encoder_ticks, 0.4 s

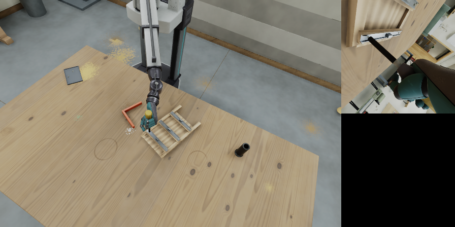R joints -38 74 222 -92 -18 1, 801 455 144, 94 -30 -13, 26 94 -23, 0, tips 36 64 102, 19 31 74, 5 29 74, -9 26 68, -20 28 67. Torso joints 660. Base. Camera 1118 742 943, -50 -21 -84, -49 87 7
1620,2895,222,996,1849,2059,0,36,64,102,19,31,74,5,29,74,-9,26,68,-20,28,67,660,0,0,2048

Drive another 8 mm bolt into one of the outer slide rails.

1620,2896,222,1007,1850,2050,0,34,66,101,19,30,66,5,29,74,-9,27,61,-18,29,52,660,0,0,2048
